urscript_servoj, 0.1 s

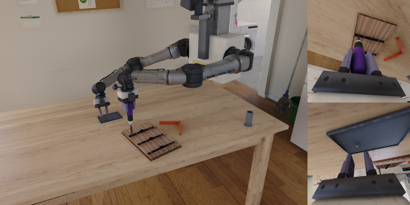R joints 68 37 -78 52 106 -65 110, 674 -306 44, 13 48 -87, -96 26 0, 28. L joints 90 3 -92 53 91 -88 -38, 648 -11 196, 0 0 -100, -100 -2 0, 34. Torso joints 440. Base. Camera 1193 999 763, -52 -74 -43, -81 59 -4
servoj([1.1946, 0.6502, -1.3677, 0.9046, 1.8522, -1.1425, 1.9258]) # right
rq_move(179) # right
servoj([1.5713, 0.0439, -1.6056, 0.9195, 1.5965, -1.5403, -0.6714]) # left
rq_move(163) # left
set_torso([0.440])
set_base([0.000, 0.000, 0.0000])

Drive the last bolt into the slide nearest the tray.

servoj([1.1942, 0.6508, -1.3678, 0.9059, 1.8522, -1.1422, 1.9263]) # right
servoj([1.5660, 0.0420, -1.6056, 0.9135, 1.5942, -1.5366, -0.6749]) # left
rq_move(251) # left
